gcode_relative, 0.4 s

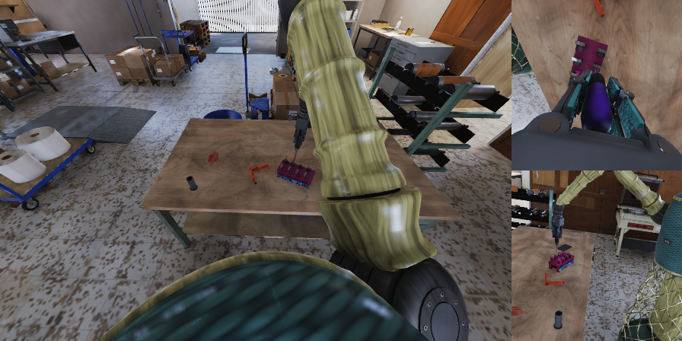R 711 -612 1036, 0 1 -100, 58 -82 -1, 29. Base. Head -27 47. Camera 122 -37 1619, 61 -31 -73, -45 -89 0

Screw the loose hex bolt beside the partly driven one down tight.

G91 G1 X-0.4 Y10.0 Z-1.9 A0.0 B0.0 C0.0 S14.6
